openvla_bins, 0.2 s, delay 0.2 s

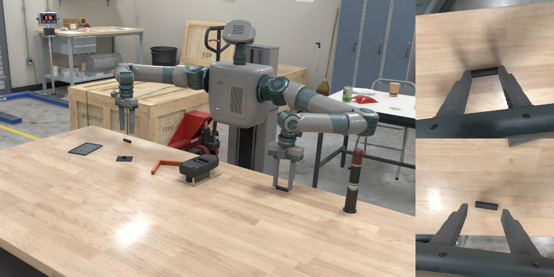R -404 -45 2220, -4 95 31, -74 -24 63, 64. L 294 182 1741, -4 95 31, 84 20 -50, 51. Camera 730, 3 -95 -31

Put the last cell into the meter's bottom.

127 141 134 128 129 128 128 127 109 123 128 132 129 88
